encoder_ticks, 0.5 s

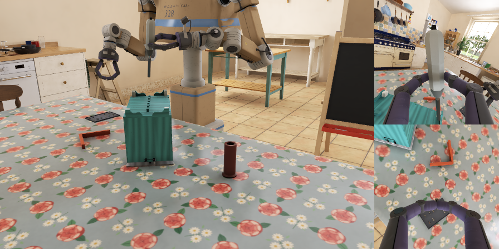R joints 8 -4 -10 116 12 -103 36, 406 -196 211, 34 15 -93, 77 -61 19, 0, tips 0 -7 130, 0 6 130. L joints -1 24 3 124 -39 -12 150, 457 172 403, 77 -63 -3, -58 -73 35, 23, tips 0 20 145, 0 -19 146. Torso joints 636. Base. Camera 1268 1015 494, -72 -61 -33, -64 77 -1
2135,2006,1931,3365,2184,878,2454,0,0,-7,130,0,6,130,2035,2320,2079,3459,1599,1906,3757,23,0,20,145,0,-19,146,636,0,0,2048

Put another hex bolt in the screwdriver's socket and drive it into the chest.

2155,2041,1669,3334,2212,1078,2709,0,0,-3,127,0,-2,125,2123,2195,2007,3466,1654,1612,3864,8,0,-6,132,0,20,124,636,0,0,2048
